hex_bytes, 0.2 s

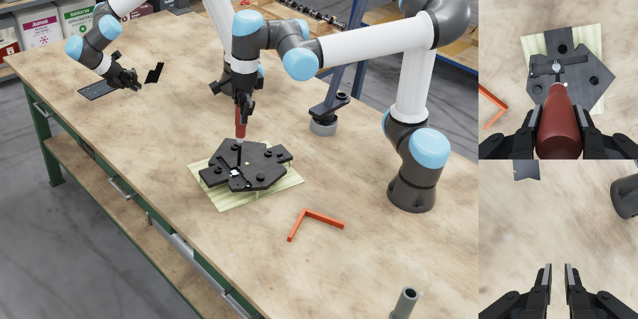R -357 972 1572, 58 73 36, 81 -55 -18, 15. L 39 787 1147, -1 100 1, -34 -1 94, 36. Camera 1063, 3 64 77, 100 -4 0

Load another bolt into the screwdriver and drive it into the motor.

97E65F7BBA1778F58AD308047E78847F7803802B04
